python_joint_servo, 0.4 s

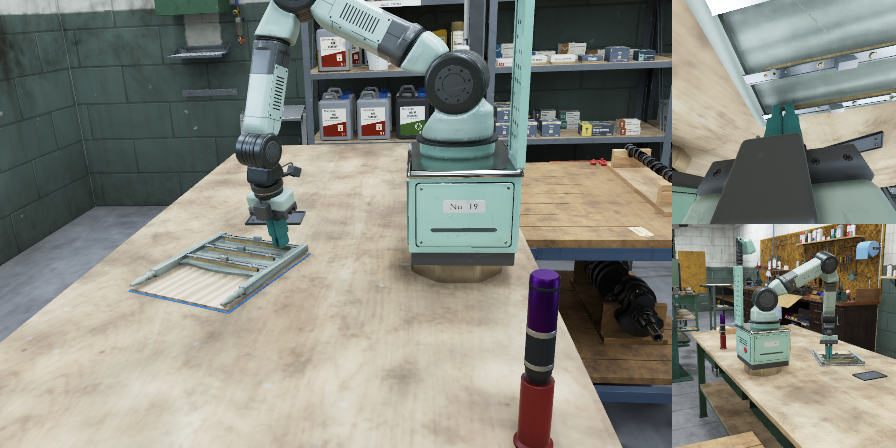R joints 11 55 20 117 -65 32 -5, 385 -36 803, -8 -22 -97, 94 -35 0, 5. Camera 81 1213 1284, 13 -93 -33, -99 -12 -5
arm.servo_j([0.194, 0.962, 0.354, 2.050, -1.137, 0.562, -0.090])
arm.gripper.move(0.005)

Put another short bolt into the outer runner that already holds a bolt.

arm.servo_j([0.189, 0.971, 0.347, 2.046, -1.145, 0.555, -0.083])
arm.gripper.move(0.006)
